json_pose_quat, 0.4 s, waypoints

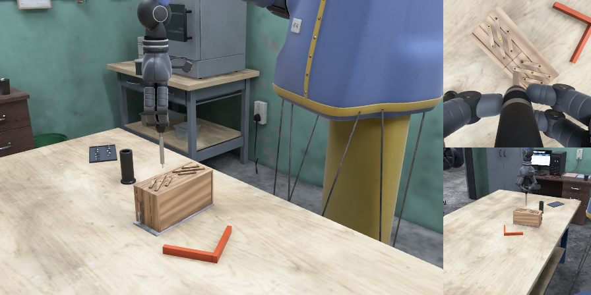R 660 115 260, 1 2 -100, 37 93 2, 18, tips 0 -24 159, 15 18 160, -15 14 160. Base. Camera 939 1100 593, -39 -85 -37, -91 41 0
{"arm": {"position": [0.660, 0.115, 0.260], "rotation": [0.003, 0.190, 0.982, 0.012], "gripper": 0.018, "thumb": [0.000, -0.024, 0.159], "index": [0.015, 0.018, 0.160], "middle": [-0.015, 0.014, 0.160]}, "base": [0.000, 0.000, 0.000]}

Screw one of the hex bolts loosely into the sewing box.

{"arm": {"position": [0.658, 0.115, 0.252], "gripper": 0.004, "thumb": [0.000, -0.012, 0.153], "index": [0.015, 0.004, 0.151], "middle": [-0.015, 0.004, 0.155]}}
